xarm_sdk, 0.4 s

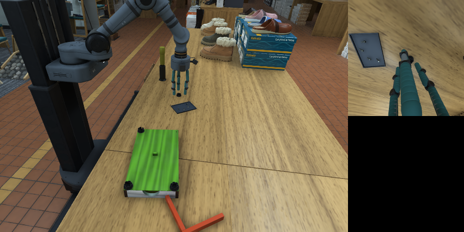R 584 91 40, 0 -1 -100, -96 26 0, 56. Base. Camera 695 -981 610, -11 82 -57, 99 14 2
arm.set_servo_cartesian([584.2, 90.9, 39.8, 180.0, -0.3, -105.3])
arm.set_gripper_position(373)
base.move(0.0, 0.0, 0.0)

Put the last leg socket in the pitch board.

arm.set_servo_cartesian([584.1, 93.6, 40.6, 180.0, -0.3, -107.8])
arm.set_gripper_position(260)
